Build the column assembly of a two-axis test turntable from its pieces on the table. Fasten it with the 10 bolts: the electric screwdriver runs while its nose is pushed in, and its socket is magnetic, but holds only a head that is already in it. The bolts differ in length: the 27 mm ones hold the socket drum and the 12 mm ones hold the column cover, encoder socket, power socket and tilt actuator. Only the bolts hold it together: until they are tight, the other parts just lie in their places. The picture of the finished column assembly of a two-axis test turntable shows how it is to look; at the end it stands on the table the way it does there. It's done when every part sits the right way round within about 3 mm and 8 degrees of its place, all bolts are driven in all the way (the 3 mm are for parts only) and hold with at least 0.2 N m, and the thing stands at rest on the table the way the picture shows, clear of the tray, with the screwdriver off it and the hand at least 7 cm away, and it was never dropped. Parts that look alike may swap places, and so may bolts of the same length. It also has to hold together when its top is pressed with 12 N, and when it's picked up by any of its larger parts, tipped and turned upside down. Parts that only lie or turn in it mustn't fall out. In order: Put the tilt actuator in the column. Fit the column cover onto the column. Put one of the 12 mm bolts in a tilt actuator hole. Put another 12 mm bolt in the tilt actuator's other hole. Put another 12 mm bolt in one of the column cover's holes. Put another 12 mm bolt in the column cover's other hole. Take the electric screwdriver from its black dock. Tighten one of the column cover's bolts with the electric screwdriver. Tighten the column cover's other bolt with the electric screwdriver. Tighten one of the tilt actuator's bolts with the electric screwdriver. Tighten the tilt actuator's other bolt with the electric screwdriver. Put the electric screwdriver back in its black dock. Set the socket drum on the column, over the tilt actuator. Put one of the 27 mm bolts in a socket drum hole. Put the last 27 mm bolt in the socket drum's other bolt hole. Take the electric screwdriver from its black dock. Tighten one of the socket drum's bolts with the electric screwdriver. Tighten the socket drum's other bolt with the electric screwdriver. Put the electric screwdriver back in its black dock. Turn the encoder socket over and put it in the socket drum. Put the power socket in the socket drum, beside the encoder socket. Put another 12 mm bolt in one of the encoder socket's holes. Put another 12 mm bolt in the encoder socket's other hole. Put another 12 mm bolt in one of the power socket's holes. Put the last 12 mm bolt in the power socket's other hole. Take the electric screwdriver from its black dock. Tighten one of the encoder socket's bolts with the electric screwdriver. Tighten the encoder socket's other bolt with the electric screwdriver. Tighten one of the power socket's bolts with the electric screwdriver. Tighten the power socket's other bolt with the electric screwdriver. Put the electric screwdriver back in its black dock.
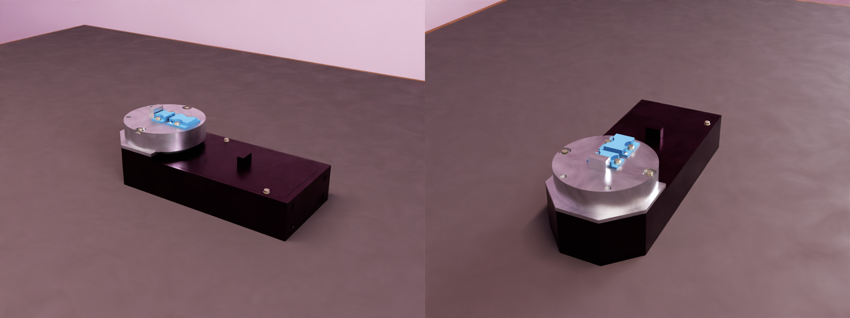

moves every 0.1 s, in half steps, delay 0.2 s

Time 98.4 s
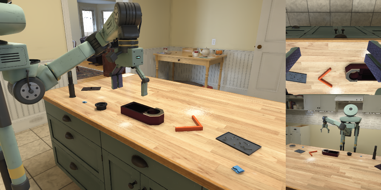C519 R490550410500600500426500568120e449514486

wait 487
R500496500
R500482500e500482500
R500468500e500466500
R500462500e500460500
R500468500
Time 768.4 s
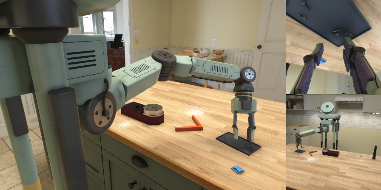C519 R601601422496590457600501492040e516529435

R513496497524440504500
R513500497523438507500e491464495
R515498496525438509500e499488496
R516498498521440511500e511496491
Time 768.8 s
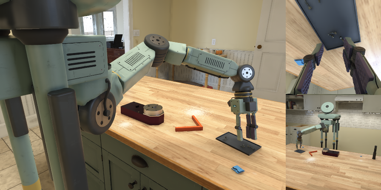C519 R603600422508596473595501530040e511518435

R517500499520442512500
R516500498517446515500
R514502499513454513500
R511502501510464510500
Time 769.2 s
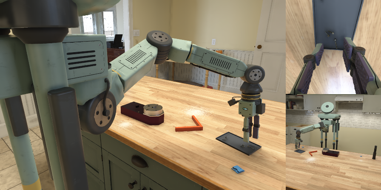C519 R607600421506600493571500571040e516514430

R506504501506476508500
R503504498505486506500
R502506499502492503500
R502506499501496502500
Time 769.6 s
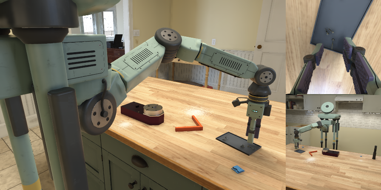C519 R608601421501600500555500584040e522513425

hold
R500502500
hold
hold
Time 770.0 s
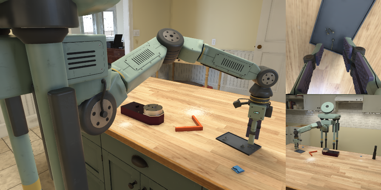C519 R609602421500600500553500585040e522514425

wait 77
R500502500500500500471
R500508500
R500516500
R502520499
R502518499
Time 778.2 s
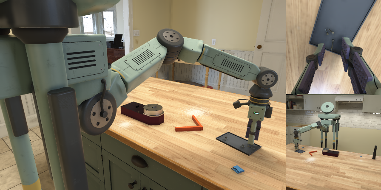C519 R609603421500600500553500585024e523515425

R502516499
R500518497
R500518497
R500514497
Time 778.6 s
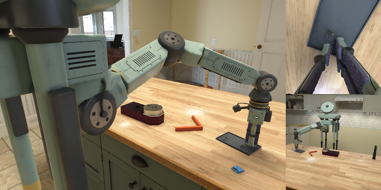C519 R609607421500600500553500585011e523516425

R500510500
R500508500
R500506500
hold
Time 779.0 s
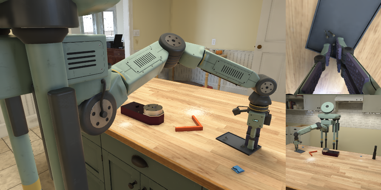C519 R609610421500600500554500584011e524518425

R500502500500500500494
R500502500500500500494
R500502500500500500495
hold
hold
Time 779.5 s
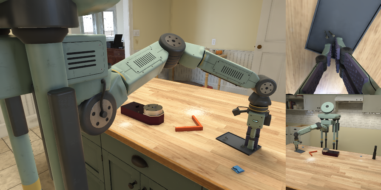C519 R609610421500600500554500584006e524518425

hold
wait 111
R497490502500502500500
R494476505500506500500
R484460512500518500500e476484514
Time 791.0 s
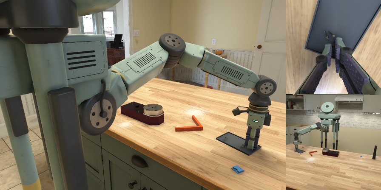C519 R609610421500600500553500584006e524518425

R475450520500532500500e461492528
R464444528500544500500
R456440532498554501500e443498537
R449434538498562501500e435514546
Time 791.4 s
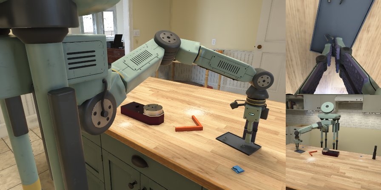C519 R606602423500600500564500577006e519515429

R445436541498562501500e434510542
R445438546500564500500
R448444544501566502500e446496525
R449454542501564502500e450516527
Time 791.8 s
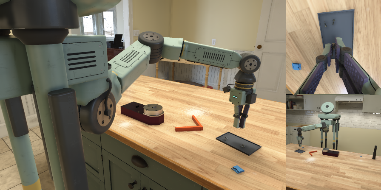C519 R594587432500600500592500538006e502514438

R449460545498566501500
R446468545498566501500
R447476542501564502500
R447486542501564502500
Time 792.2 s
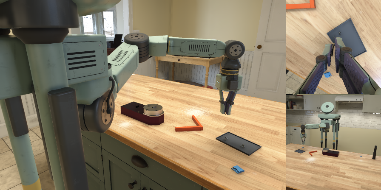C519 R583578441501600500600499492006e491516443

R449494542498564501500
R449498542498564501500
R448500544500566500500
R449500542500564500500
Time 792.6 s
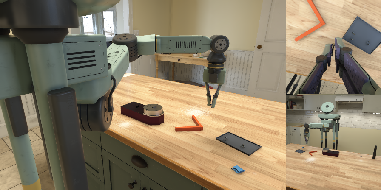C519 R572575450500600500585500448006e480518446

R449500542501564502500
R449500542501564502500
R449500542500564500500
R448502544500566500500e456506502
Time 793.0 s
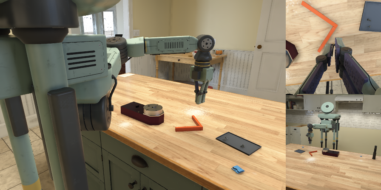C519 R561575459500600500552500415006e470520448

R450506540500564500500
R449508538501564502500
R444512539501564502500
R447516542500564500500
